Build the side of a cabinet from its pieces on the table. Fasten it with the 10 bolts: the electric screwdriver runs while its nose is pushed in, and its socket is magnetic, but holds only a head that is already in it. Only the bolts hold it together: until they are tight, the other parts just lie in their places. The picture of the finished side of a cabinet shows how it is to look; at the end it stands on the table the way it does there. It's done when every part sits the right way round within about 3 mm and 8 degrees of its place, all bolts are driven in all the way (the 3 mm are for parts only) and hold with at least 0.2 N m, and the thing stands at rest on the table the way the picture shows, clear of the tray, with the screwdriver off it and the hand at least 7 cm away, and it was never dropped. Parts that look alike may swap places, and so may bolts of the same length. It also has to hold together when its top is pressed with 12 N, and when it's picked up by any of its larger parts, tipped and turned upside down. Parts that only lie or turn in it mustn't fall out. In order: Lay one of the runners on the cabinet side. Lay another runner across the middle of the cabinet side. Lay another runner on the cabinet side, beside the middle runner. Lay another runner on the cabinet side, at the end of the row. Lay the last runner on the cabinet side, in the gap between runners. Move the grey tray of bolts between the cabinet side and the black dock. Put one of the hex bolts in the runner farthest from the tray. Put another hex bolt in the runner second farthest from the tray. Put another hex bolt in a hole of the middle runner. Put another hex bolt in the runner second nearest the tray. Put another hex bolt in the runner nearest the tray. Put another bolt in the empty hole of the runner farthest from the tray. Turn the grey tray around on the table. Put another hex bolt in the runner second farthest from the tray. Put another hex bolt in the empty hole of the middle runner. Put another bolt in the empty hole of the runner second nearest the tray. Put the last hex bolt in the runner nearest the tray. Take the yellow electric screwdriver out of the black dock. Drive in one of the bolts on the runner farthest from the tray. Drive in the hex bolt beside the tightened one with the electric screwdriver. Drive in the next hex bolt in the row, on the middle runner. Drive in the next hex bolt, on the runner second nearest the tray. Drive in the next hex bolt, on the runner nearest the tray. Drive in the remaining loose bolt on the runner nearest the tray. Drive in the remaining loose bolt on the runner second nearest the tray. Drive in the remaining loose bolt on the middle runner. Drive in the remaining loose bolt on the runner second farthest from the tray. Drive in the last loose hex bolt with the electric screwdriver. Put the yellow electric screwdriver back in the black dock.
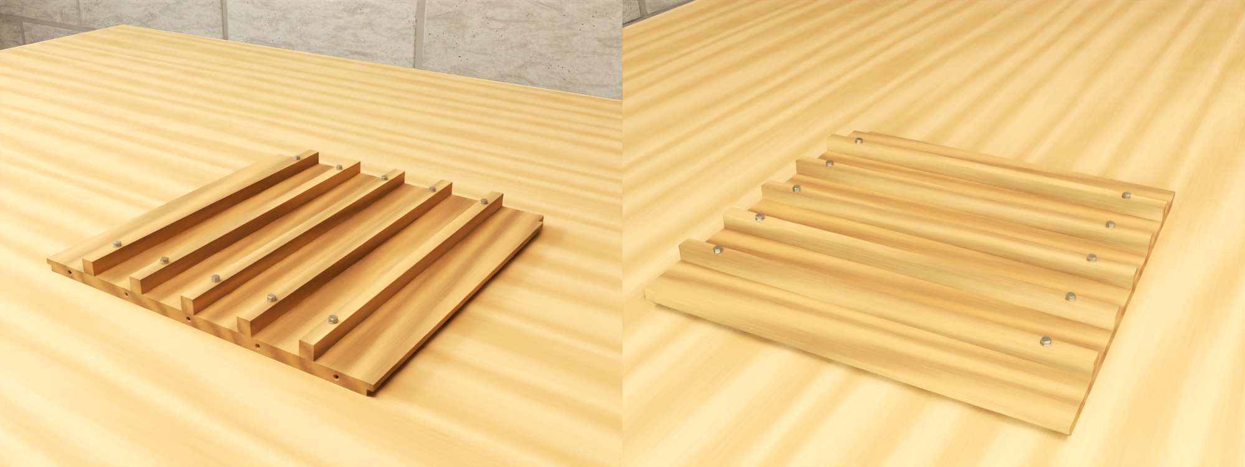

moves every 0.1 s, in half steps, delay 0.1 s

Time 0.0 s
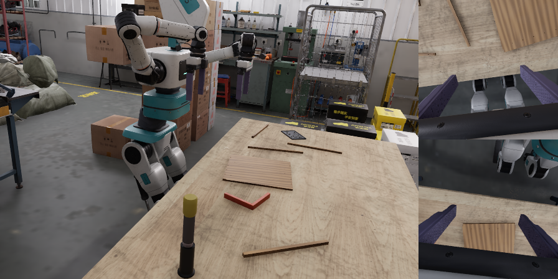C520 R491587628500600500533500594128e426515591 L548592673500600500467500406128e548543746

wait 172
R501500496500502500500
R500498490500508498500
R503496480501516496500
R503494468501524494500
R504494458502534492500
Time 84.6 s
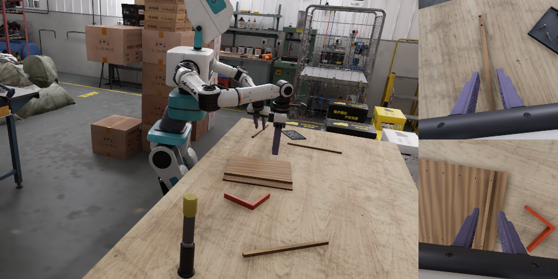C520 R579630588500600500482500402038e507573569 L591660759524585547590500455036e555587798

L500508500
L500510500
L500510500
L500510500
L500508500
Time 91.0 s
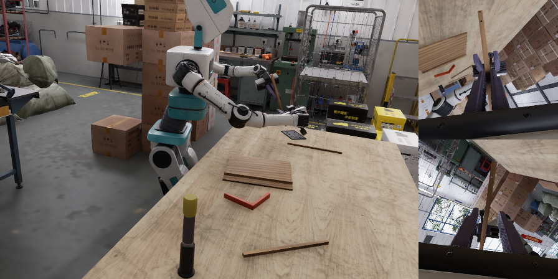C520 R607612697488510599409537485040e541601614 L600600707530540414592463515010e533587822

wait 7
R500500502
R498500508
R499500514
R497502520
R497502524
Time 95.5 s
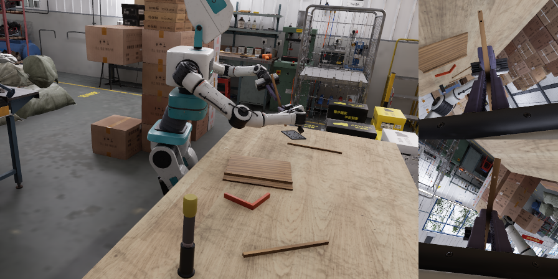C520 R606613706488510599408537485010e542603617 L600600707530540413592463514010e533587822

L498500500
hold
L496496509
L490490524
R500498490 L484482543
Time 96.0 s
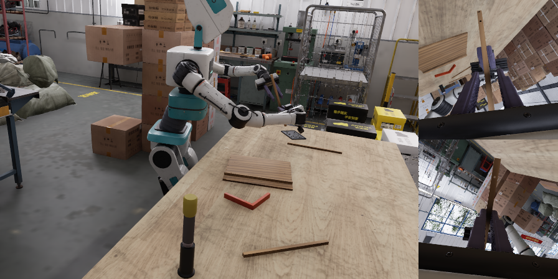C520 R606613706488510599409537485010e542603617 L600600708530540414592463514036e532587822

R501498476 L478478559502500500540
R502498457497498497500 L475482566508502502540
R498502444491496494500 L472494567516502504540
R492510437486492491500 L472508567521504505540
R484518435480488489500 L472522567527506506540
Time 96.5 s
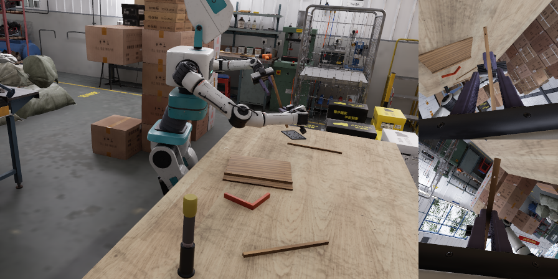C520 R606613698487514598410539482010e542601613 L594596724529546416592463512039e521579831

R481524438476486486500 L475532564531504509539
R479526442473486484500 L475536562533504510500
R477528441471484483500 L473536564535506508500
R475528439473484484500 L471534565535506508500
R475528439473484484500 L471534565535504510500
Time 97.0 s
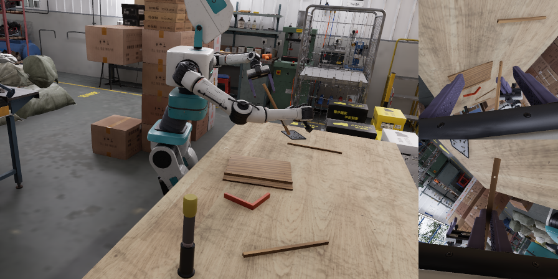C520 R601619680479537590419545462010e541594605 L587603742522570432595468498100e515573834

R477526437471484483500 L473534564533504510500
R479526438471484483500 L475534564533506508500
R481524438473484484500 L475534566535506508500
R481524438473484484500 L473532566535504508500
R481522438471484483500 L471532563535504508500
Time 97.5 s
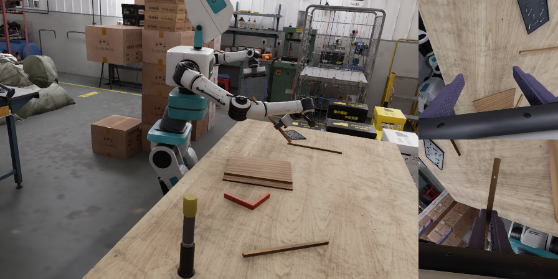C520 R595626665475561575432544441010e538588597 L580612758514587453596478486100e514570834

R479522438471484483500 L471532565533506510500
R480522436473484484500 L473532566533506510500
R482522436473486484500 L473530564533504508500
R482524436473486484500 L475526556531504507500
R484522437473484484500 L479520546525504506500
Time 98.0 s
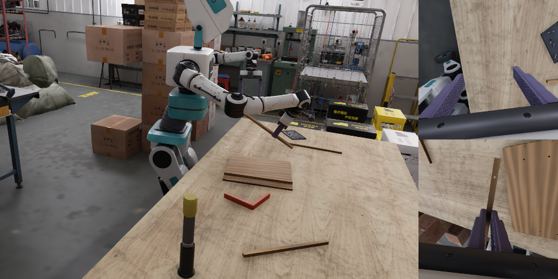C520 R589633646478584550451535420010e533583588 L571621777504599486597492476100e513570835

R486522437473484484500 L486516536518502504500
R486522437471484483500 L493510523510500502500
R484522437471484483500 L496504507503500503500
R482522436473486485500
R484522437473486485500
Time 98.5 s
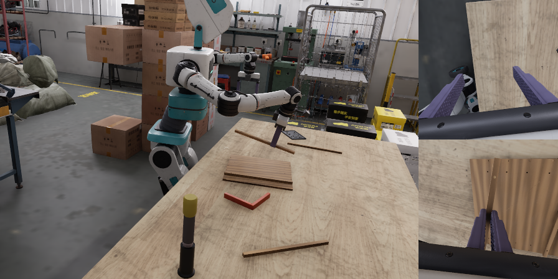C520 R585639628488596523469519407010e525580581 L568625786500600500597500474100e513570835

R486524443476486486500
R488526452480488487500
R492536465484492490500
R495542478489494493500
R497546487
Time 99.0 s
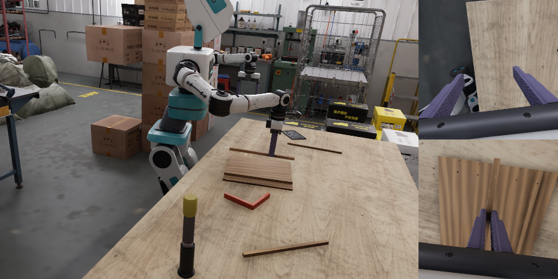C520 R582647614499600502481502402010e517579575 L568625785500600500597500474100e513570835

R499546494
R500540498
R500530500
R500518502
hold
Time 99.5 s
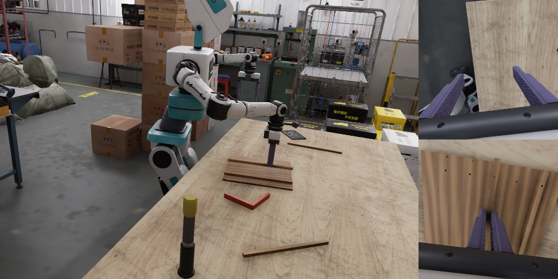C520 R581658612500600500482500402010e516583575 L568625785500600500597500474100e513570835

hold
R500500500
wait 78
R498504500
R498512500500502500500
R498514500
R498512500
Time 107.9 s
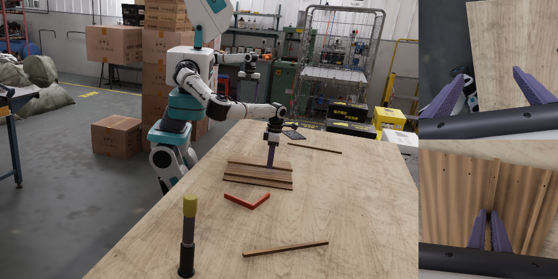C520 R581660612500600500482500402010e516584575 L568625785500600500597500474100e513570835

R500508500
hold
hold
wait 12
R498502500
R498502500500498500500
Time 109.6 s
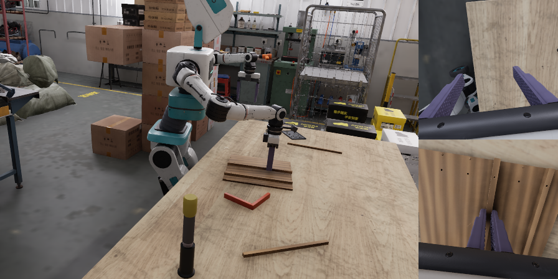C520 R581662612500600500481500402010e516584576 L568625785500600500597500474100e513570835

hold
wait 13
R500502500
R500506500
R500506500
R500504500
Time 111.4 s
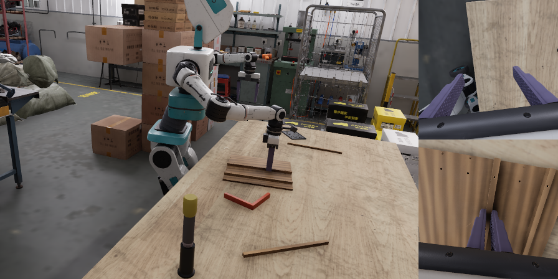C520 R581662612500600500482500402010e516585576 L568625785500600500597500474100e513570835

R502504500
R502506500
R500506500
R500508498
R500510498
R500500500
hold
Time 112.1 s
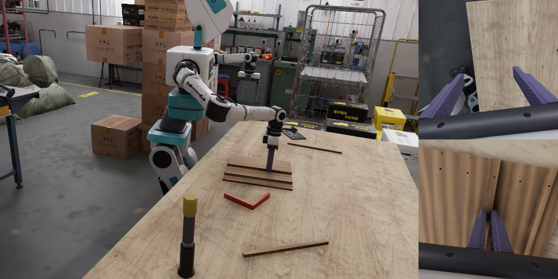C520 R581663612500600500482500402010e516585576 L568625785500600500597500474100e513570835

hold
hold
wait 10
R500500498500500500528
hold
hold
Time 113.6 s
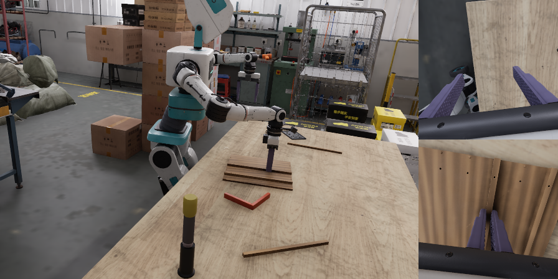C520 R581663612500600500482500402010e516585576 L568625785500600500597500474100e513570835

hold
hold
R500496500
R500488500
R500472500
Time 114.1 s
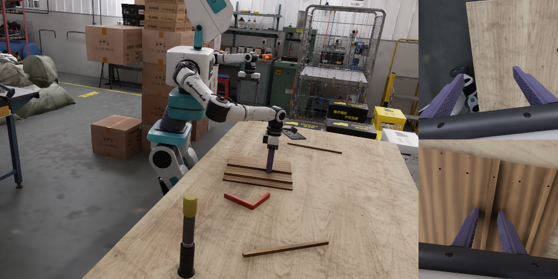C520 R581663612500600500482500402038e516585576 L568625785500600500597500474100e513570835

R502456500
R502440500
R506426499
R507420497
R507422497
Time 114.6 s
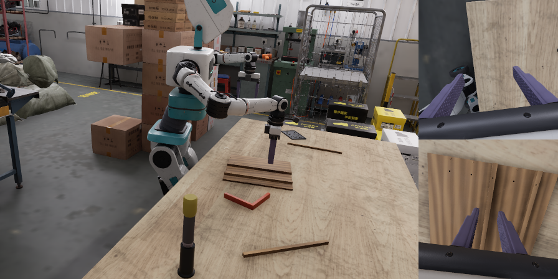C520 R582649612500600500482500402038e516580575 L568625785500600500597500474100e513570835

R507434497
R506450499
R504470499
hold
hold
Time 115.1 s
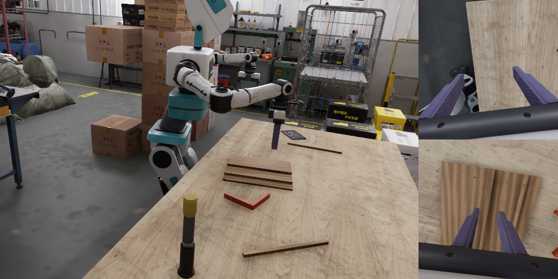C520 R583633611500600500482500402038e518575575 L568625785500600500597500474100e513570835

hold
hold
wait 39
B499500502
R503500505 L497500503 B497500507
R509498512498496500500 L491500510500496500500 B494500515
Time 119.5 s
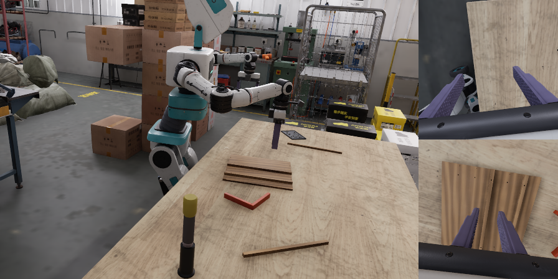C520 R584633612500600500483500402038e518575575 L567625786500600500597500474100e512570835

R515498522498494500500 L484500517500494500500 B491500522
R516500526500494500500 L481500520500494500500 B489500529
R516500526500494500500 L479500520500494500500 B486499536
R517500524500494498500 L479500520500494500500 B483499543
R515500526500494498500 L477500519500494500500 B481499549
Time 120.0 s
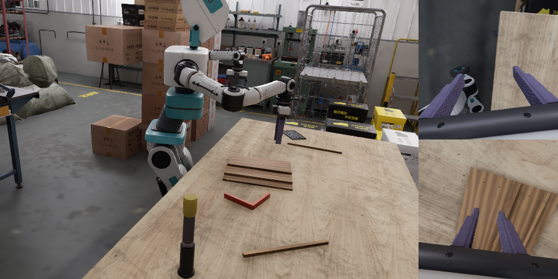C520 R590633631500600500499500400038e530576584 L547625800500600500600500490100e488567840

R512498527500494500500 L478500517500494500500 B479499554
R511500525500494500500 L480500514500494500500 B477499560
R509500525 L481498512500496500500 B475499565
R507498524500496498500 L481498512500496500500 B473498569
R505498522 L482500508500496500500 B472498573
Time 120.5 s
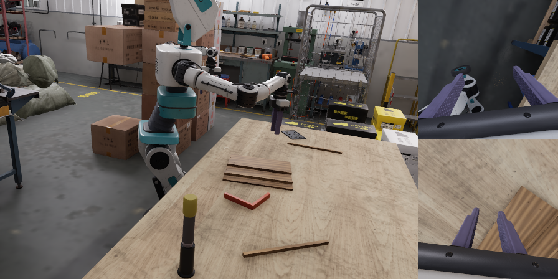C520 R593633667500600500526500403038e546576605 L504625818500600500598500518100e437561838

R504500517500496500500 L485500505500496500500 B470498576
R502500517500496500500 L487500505 B469498578
R499500514 L487500503500498500500 B469498580
R500500510500498498500 L489500502500496500500 B469497582
R501500506 L492500500 B468497583
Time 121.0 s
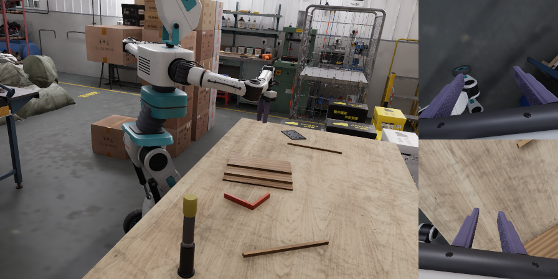C520 R580633708500600500556500417038e555576635 L448625821500600500587500549100e378557819

R501500504500498500500 B468497583
R500500502 L498498500 B468498582
B469498580
R501500496 L504500501 B470498578
R502500492 L508500502500502500500 B470498576
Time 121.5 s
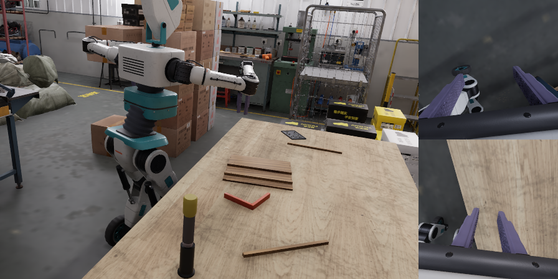C520 R555633741500600499579500439038e554576664 L393625807501600500567500574100e328556781

R504500491502502500500 L510500502 B471498573
R507500489502504500500 L510500502500502500500 B473498569
R511500486500504500500 L514500503500504502500 B475498565
R512502484500504500500 L515500506500504502500 B477499560
R512500482500504500500 L516500510500504500500 B479499554
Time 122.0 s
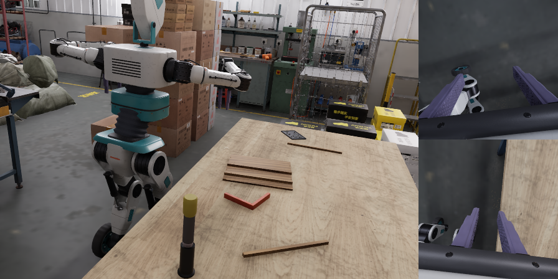C520 R529633758500600500592500460038e547576685 L356625783500600500548500588100e298559742

R515500481500504500500 L518500510500504500500 B482499548
R519500482500506500500 L522500511500504500500 B484499542
R521502482500506500500 L522500513500506500500 B486500536
R519500480500506500500 L522500513500506500500 B489500529
R519500478500506500500 L522500513500506500500 B492500522
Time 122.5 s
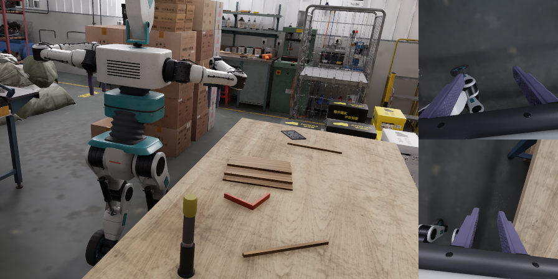C520 R515633763500600500596500471038e542576693 L340625766501600500537500593100e285563717

R521502478500506500500 L525500516500506502500 B494500515
R524502477500506500500 L525500516500506502500 B497500507
R524500477500506500500 L523500516500506500500 B497500502
R521500480500506502500 L521500515500506500500 B491500500
R511500486 L514500509 B482500500
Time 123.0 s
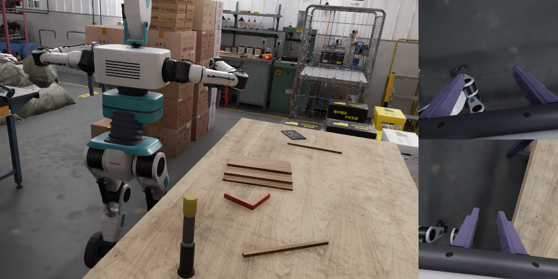C520 R516633758500600500595500469038e544576689 L342625765500600500538500592100e285569716

R506498491 L506498501 B473500500
R501498496 B464500500
B457500500
B450500500
B444500500
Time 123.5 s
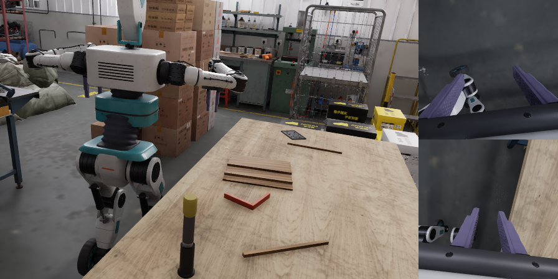C520 R513633739500600500595500468038e541576671 L339625748500600500539500592100e283571704

B439500500
B436500500
B434500500
B432500500
B431500499
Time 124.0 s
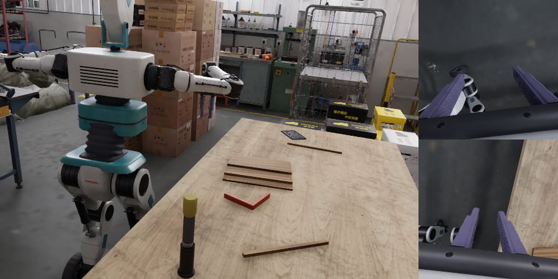C520 R505633705500600500595500469038e533576638 L331625714500600500539500592100e275571671

B432500499
B435500500
B438500500
B442500500
B447500500
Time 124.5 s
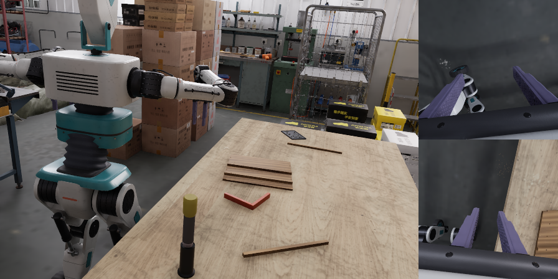C520 R496633669500600500595500468038e524576602 L322625679500600500539500592100e266571635

B454500500
B461500500
B469500500
B477500500
B486500500
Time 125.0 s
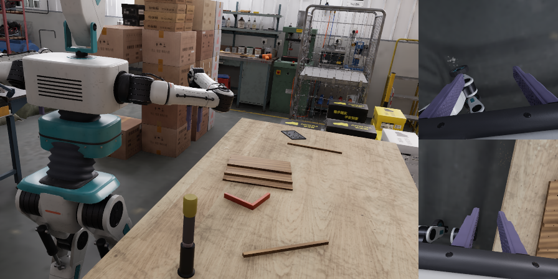C520 R491633648500600501595500468038e518576579 L317624657500600500539500592100e260571612

B494500500
hold
hold
hold
hold
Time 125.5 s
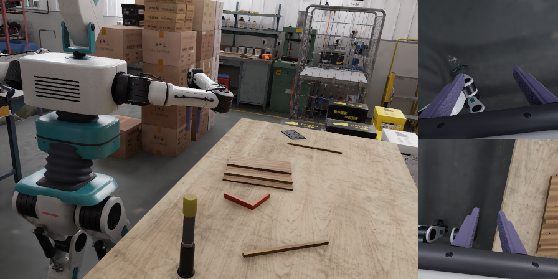C520 R490633645500600500595500468038e517576575 L316625655500600500539500592100e259571608

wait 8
B499500499
R503500497 L503500503 B494500493
R511500486500504500500 L513500507500504500500 B484500482
R525498471500508500500 L528498513500508500500 B472501468
R532498458502510500500 L539498517500510500500 B462502455
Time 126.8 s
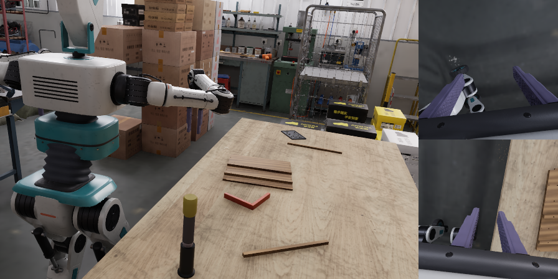C520 R493633639500600500594500465038e518576568 L319625655500600499543500590100e261572610

R533500454502510500500 L543498518502510500500 B453502445
R529500455500510500500 L543498516502510500500 B445503437
R524498458500508500500 L539498509500508500500 B440504431
R516498467500506500500 L530500505500506500500 B437504427
R509498478500504500500 L520502503502504499500 B437504427
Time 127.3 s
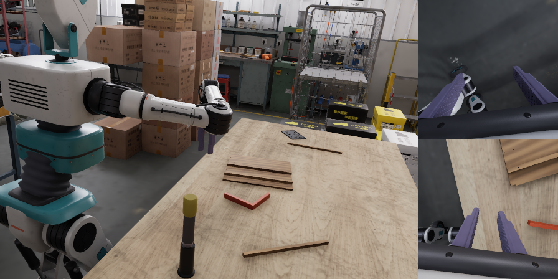C520 R507633576500600501579500438038e510574500 L346624644500600499568501573100e279578619

R505500489 L512500501 B438504428
R498500500 L500500502 B442504432
R495500511 L489502502 B447504438
R495500523498496500500 L481502504500498500500 B455503447
R494500534498494500500 L472500506500494500500 B464501457
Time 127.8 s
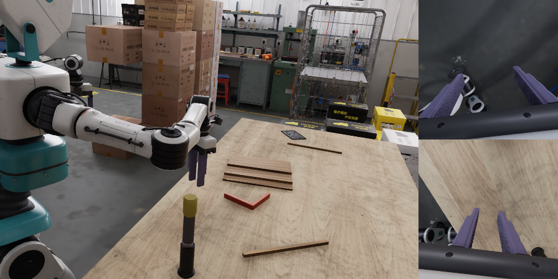C520 R498633509500600501558501419038e480573436 L363624620500600500586500551100e291579615

R496500544498492501500 L466500506498492500500 B474500469
R497502551500490502500 L457502507498490500500 B485500483
R495502556500490500500 L453502510500488500500 B498500491
R496500544498492500500 L464502506 B511500485
R502502509498500500500 L497502503 B524500468
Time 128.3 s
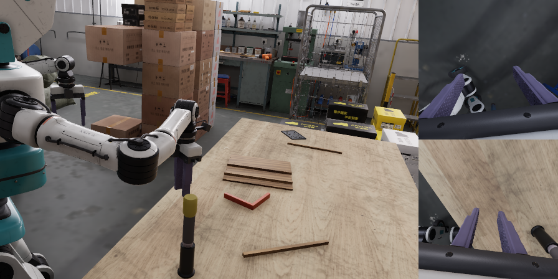C520 R489633497500600501556501417038e469576425 L357624612501600500587499549100e284574609

R506504466500508500500 L533500497500506502500 B535499452
R504504446502510500500 L551500493500512502500 B541498442
R499502452502508500500 L545500492500510502500 B542497441
R496500472500506500500 L522500495 B538498447
R500498502500500500500 L496500501 B528499460
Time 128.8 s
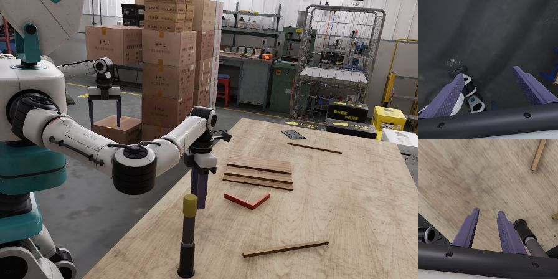C520 R503633477501600500536500407038e468575410 L400625617500600499596500528100e329577630

R505498532500494502500 L472500508500494498500 B515499477
R508496553500488500500 L451498515500488498500
R509498558498488500500 L445498516500488498500
R505498548498490500500 L458500513500492500500
R504500528 L479500510500494500500
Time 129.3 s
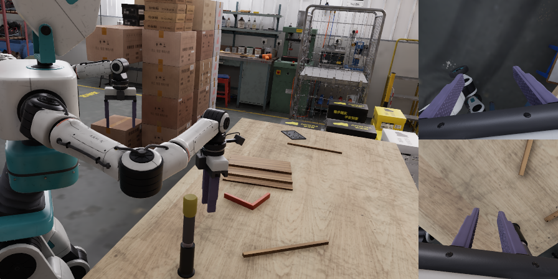C520 R510633478500600500534500406038e473576413 L409624620500600500596500527100e337573635

R504502509500498498500 L493500503
hold
hold
hold
hold
